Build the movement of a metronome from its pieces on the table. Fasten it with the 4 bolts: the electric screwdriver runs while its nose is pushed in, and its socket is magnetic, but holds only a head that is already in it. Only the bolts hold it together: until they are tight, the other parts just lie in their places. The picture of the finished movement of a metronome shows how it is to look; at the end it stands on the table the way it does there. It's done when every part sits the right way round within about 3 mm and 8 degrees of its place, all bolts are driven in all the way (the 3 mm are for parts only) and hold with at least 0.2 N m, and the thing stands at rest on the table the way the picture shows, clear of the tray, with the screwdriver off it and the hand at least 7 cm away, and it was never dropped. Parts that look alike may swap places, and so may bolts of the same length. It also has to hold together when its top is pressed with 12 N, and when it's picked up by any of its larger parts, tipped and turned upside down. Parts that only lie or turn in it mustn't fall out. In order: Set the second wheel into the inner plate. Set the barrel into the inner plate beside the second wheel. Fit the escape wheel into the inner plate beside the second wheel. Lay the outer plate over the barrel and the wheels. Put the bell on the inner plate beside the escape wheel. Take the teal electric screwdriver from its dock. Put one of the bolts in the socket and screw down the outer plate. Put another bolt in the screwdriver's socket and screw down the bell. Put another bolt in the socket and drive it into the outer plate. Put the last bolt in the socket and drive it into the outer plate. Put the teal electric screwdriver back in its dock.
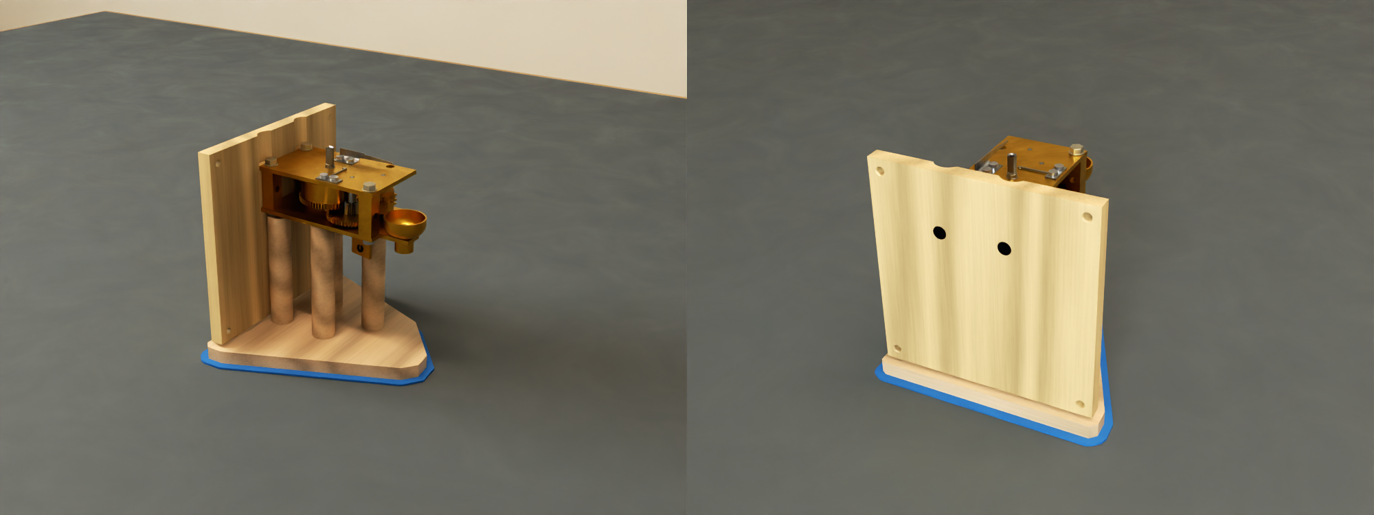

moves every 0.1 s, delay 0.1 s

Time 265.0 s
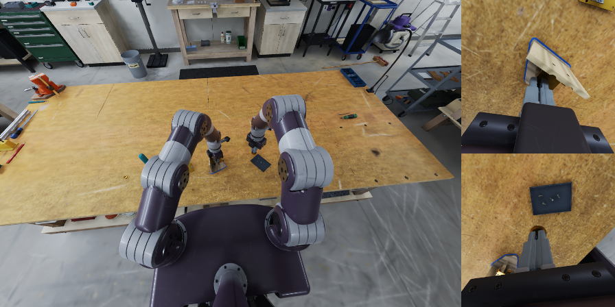C557 R534688373503600502573500432003e537576328 L479705366500600500450500587006e469589329

hold
hold
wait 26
L500499499501498500500
L501499498501496500500
L501499498500497500500
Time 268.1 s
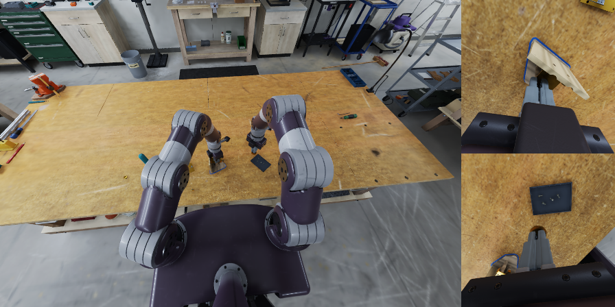C557 R534688373503600502573500432003e537576328 L479705366500600500449500586006e469589329

hold
hold
L500499499
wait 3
L500499499500500500514
L500499499500500500505
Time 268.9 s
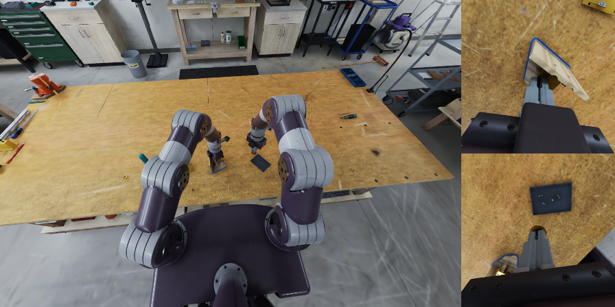C557 R534688373503600502573500432003e537576328 L479705366499600500447500585006e469589329

L500499499500500500495
hold
L500499499500500500495
hold
L500499499500500500496
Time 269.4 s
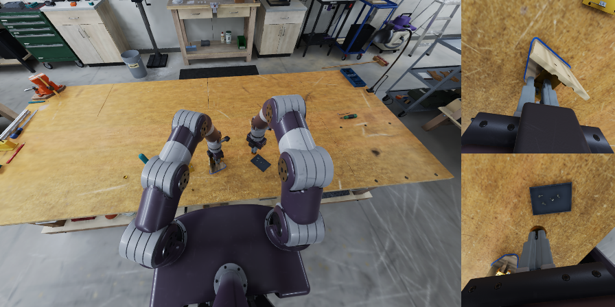C557 R534688373503600502573500432003e537576328 L479705366499600500447500585015e469589329

hold
L499499499
L499497498
L499495498
L499493498
L499492499
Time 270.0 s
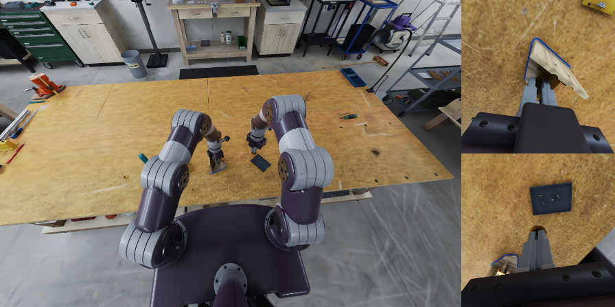C557 R534688373503600502573500432003e537576328 L479704366499600500447500585011e469588328

L500490499
L500488499
L499488499
L499491499
L500495499
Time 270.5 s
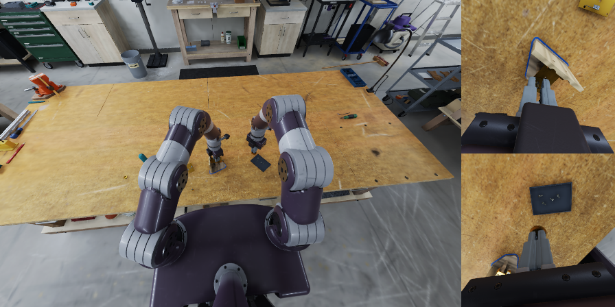C557 R534688373503600502573500432003e537576328 L479699365499600500447500585011e469584327

hold
hold
L499499499
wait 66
L500498499
L500496498
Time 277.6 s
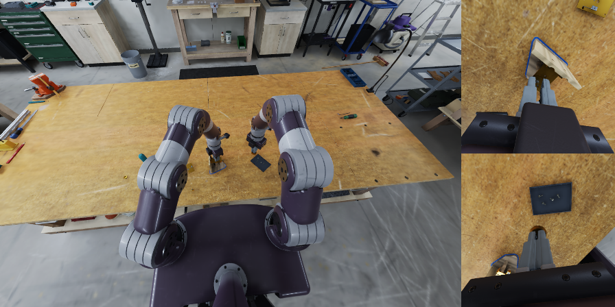C557 R534688373503600502573500432003e537576328 L479698365499600500447500585011e469583327

R498499499 L500494496501503499500
R493499498 L499491489501508498500
R486498498 L499488481502515496504
R475498497 L499488470503523495500
R465498497500499500500 L498491462504528494497
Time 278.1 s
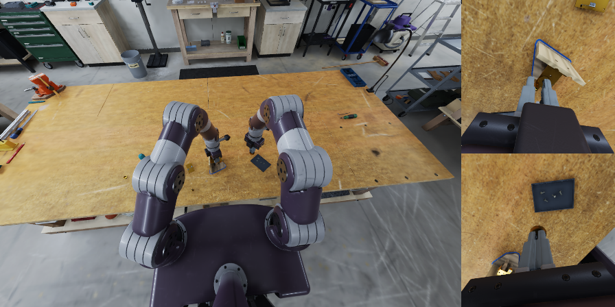C557 R530688372503600502573499432003e535576328 L479694360503600502461500592015e467578324

R460497495 L493494461505529493500
R457497494500499501500 L487497463505527493500
R455498493 L481498464506526494500e478494476
R454499493e474506496 L476499463508525495500
R453500493 L474503466510525495500e471507458
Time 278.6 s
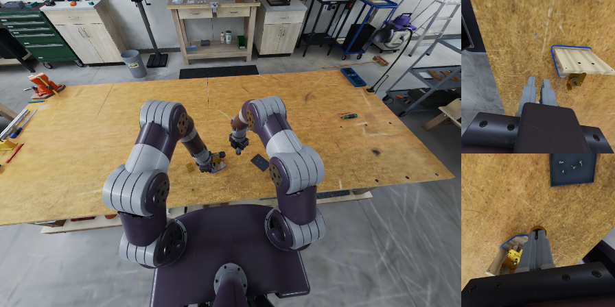C557 R509685371503600502574499433003e523575326 L473690341517598507509491599012e461567315

R449500493e471508497 L474508475511526496500
R450500494 L479517490512528496500
R453500496 L485527507514529497500
R460504497500501501500 L492533517514528498500
R469507498 L496532520513524499500e490539509
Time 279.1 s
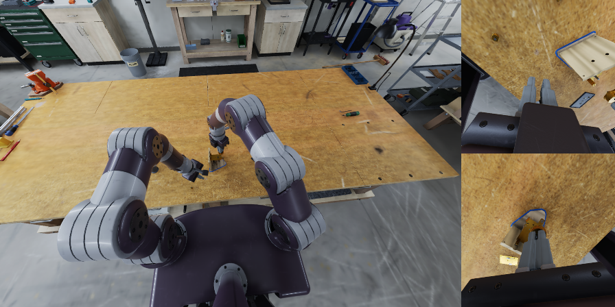C557 R485680369503600502574499432003e510574325 L463693337531594518551468580012e447573299

R478511498 L498527518511520500500
R488513499 L498520513509514500500e494524509
R495510499e494508504 L499511507506508500500
R500508498 L500505502
R501504499501500500500
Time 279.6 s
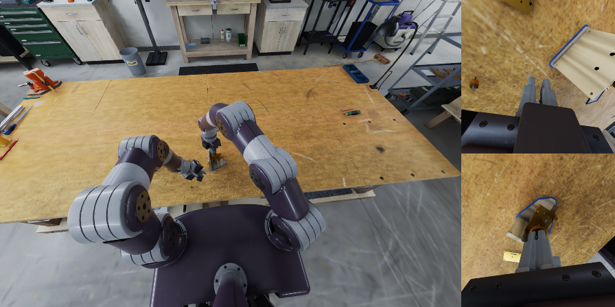C557 R476685368502600502573499432003e503580324 L462703343537590522569457558012e443587303

hold
hold
hold
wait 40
R500500499499500498500
R500500500499500495500
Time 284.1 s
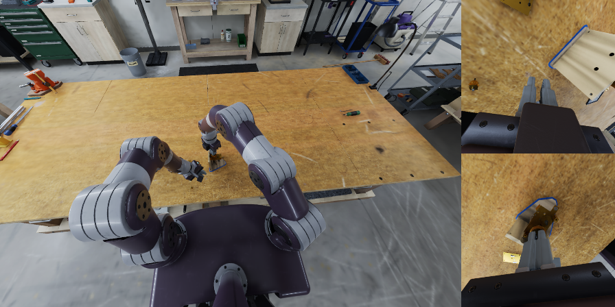C557 R476686368503600503573500432003e503580325 L462703344537590523569457558012e443587303

R500501501499500493500
R500503501499500493500
R499504500499500493500
R499503500499499493500
R500503500
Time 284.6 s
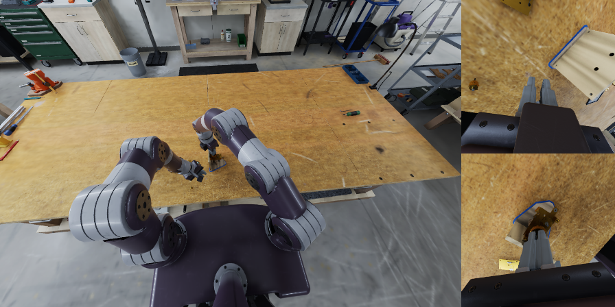C557 R476688369515599500573489432003e499586325 L462703344537590523569457558012e443587303

R501504500
R502503499
hold
R502500499
R502500499
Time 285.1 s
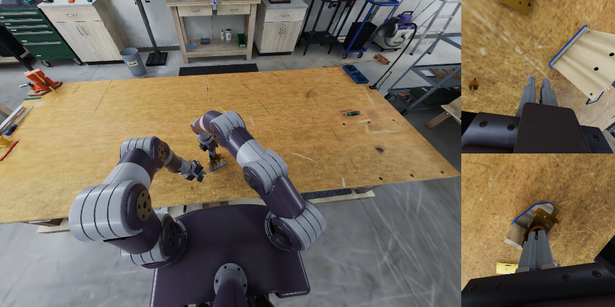C557 R476689369517599500573487433003e498589326 L462703344537590523569457558012e443587303

R502501499
hold
R501500499
R501500498
R501501498
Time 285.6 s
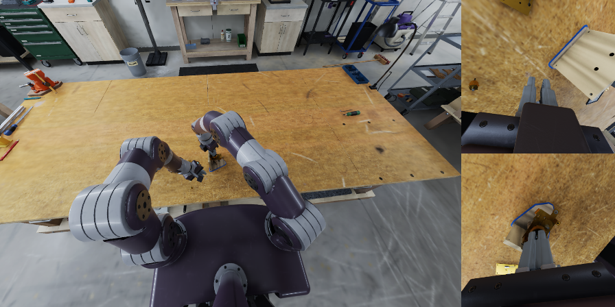C557 R476690369517599500573487433003e498589326 L462703344537590523569457558012e443587303

R501501499
hold
R501501499
hold
R501499499
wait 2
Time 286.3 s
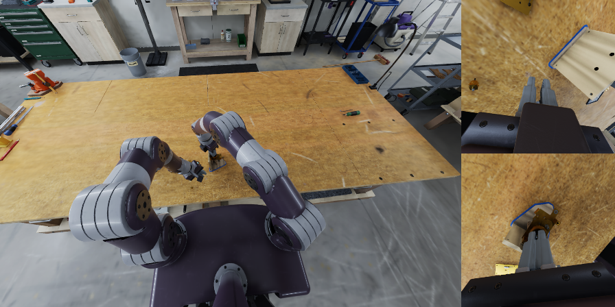C557 R476690369517599500573487433003e498589326 L462703344537590523569457558012e443587303

hold
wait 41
R501500500
R501501500
hold
R501501499
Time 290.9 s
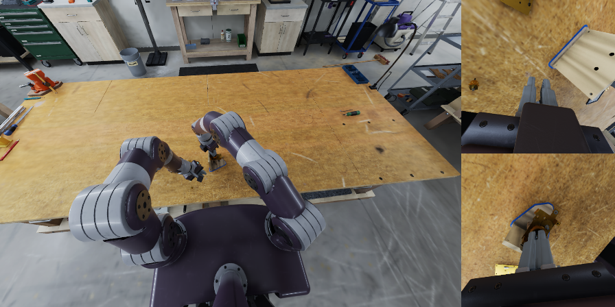C557 R476691369517598499573487433003e498590326 L462703344537590523569457558012e443587303

hold
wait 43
R501500500
R502500500501500503500
R503499500502500506500
R503499499502500508500
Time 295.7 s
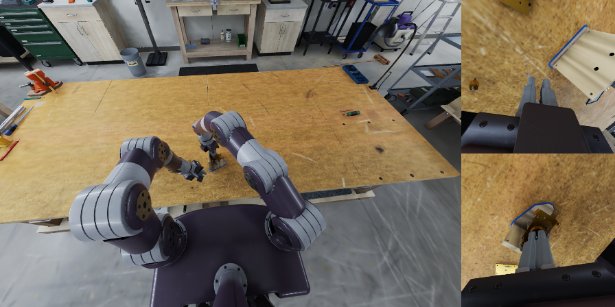C557 R477691369515599500573489432003e499589326 L462703344537590523569457558012e443587303

R502499499502500508500
R502499499502500507500
R502499499502500506500
hold
hold
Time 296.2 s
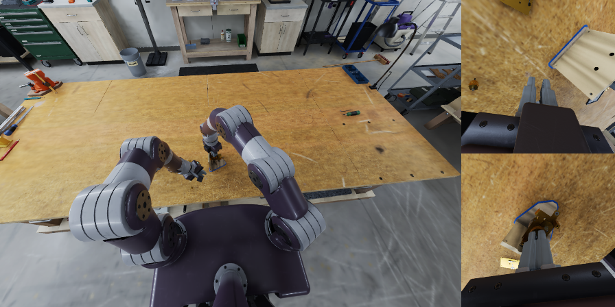C557 R477691369502600504574501432003e502584326 L462703344537590523569457558012e443587303

R500499500
hold
hold
hold
hold
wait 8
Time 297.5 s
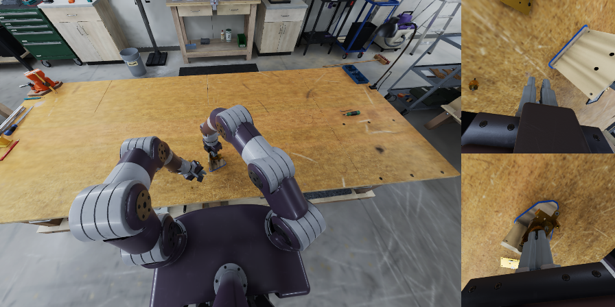C557 R477691369503600503574500432003e503584326 L462703344537590523569457558012e443587303

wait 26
R501499499500500501515
R501499499500500501508
hold
hold
hold
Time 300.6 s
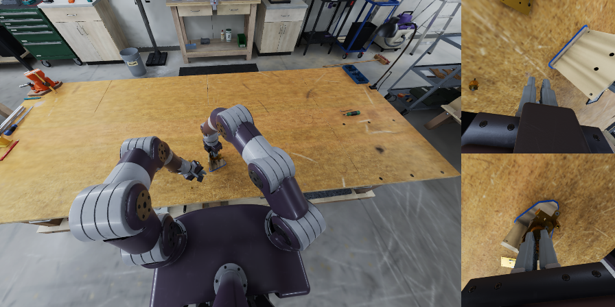C557 R477691369502600503574501432011e503583326 L462703344537590523569457558012e443587303

R501498499
R501496500
R501494500
R500492499
R498489495
R495486492
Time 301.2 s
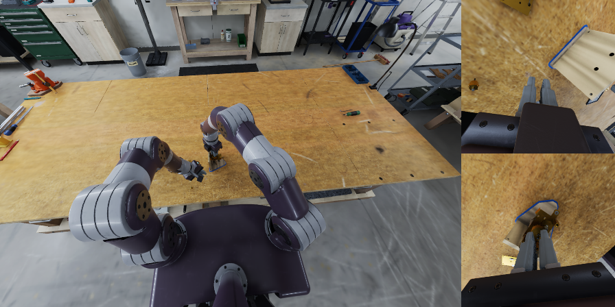C557 R477689369502600503574501432011e503582326 L462703344537590523569457558012e443587303

R496490493
R499495496
hold
hold
hold
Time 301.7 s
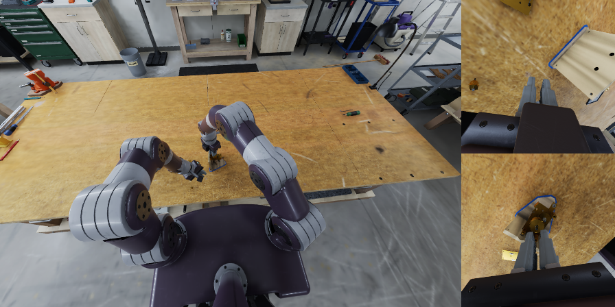C557 R476685367502600503574501432011e503579324 L462703344537590523569457558012e443587303

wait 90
L501498499
L500495499
L499492498500501501500
L497490496500504503500
L496489494500509506510
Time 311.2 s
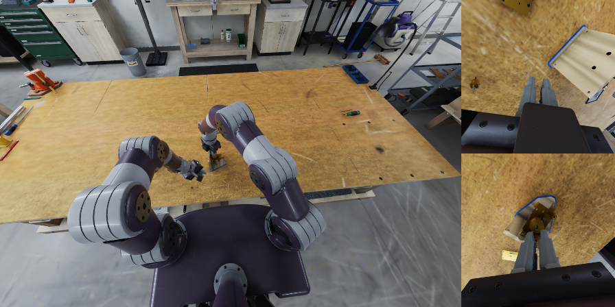C557 R476685367502600503574501432011e503579324 L461702343537590522570457558012e443586303

L494489491500515509500
L492492488499521512500
L490495486498527514500
L490499486497530515500
L490500486496532514500
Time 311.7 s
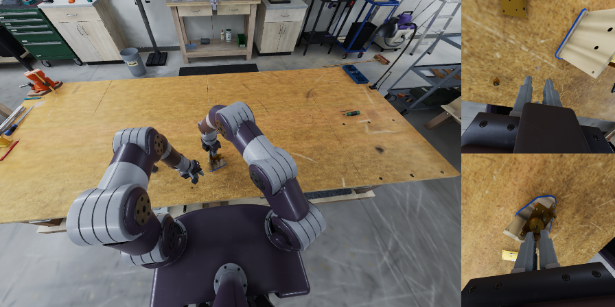C557 R476685367502600503574501432011e503579324 L457697339526596513590471533022e444578304

L489501486494533513500
L489502486493532511500
L489504486493532509500
L489505486495533508500
L490507487499531506500
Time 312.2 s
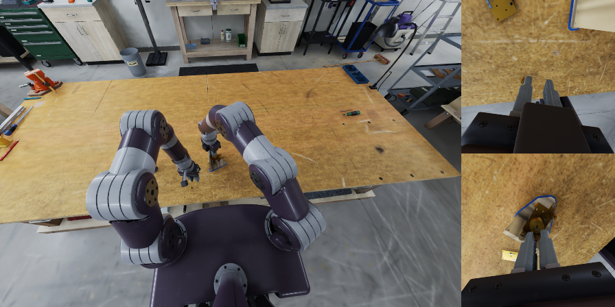C557 R476685367502600503574501432011e503579324 L451698332508599494597491480022e447575314

L492509490504529503500
L494510493506524501500
L495510497506518501500
L497509498505511501500
L499507499503506500500
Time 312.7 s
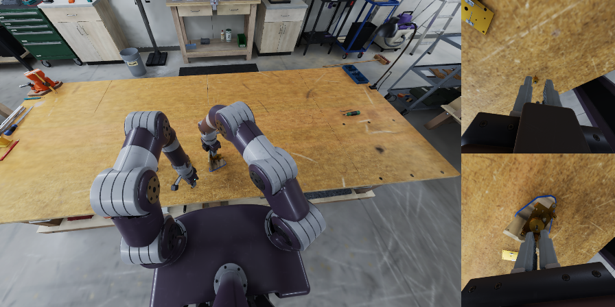C557 R476685367502600503574501432011e503579324 L447703328500600497578498438022e448577316

L500504499
hold
hold
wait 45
L500498499500499500500
R500496499 L499495499500498500500
